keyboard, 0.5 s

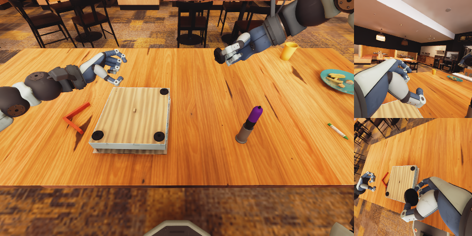R 101 203 366, -88 31 -36, -4 70 71, 23, tips 14 15 91, 14 63 91, 5 38 53, -9 36 47. L -150 260 401, 93 37 7, -8 38 -92, 31, tips 13 -9 91, 13 -69 92, 5 -36 62, -8 -34 55. Base. Head 0 50. Camera 556, 0 77 64, 100 0 0

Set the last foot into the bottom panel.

R> a87 f15 w24 k12 e10 j12 x15 L> d28 r3 w11 i1 l10
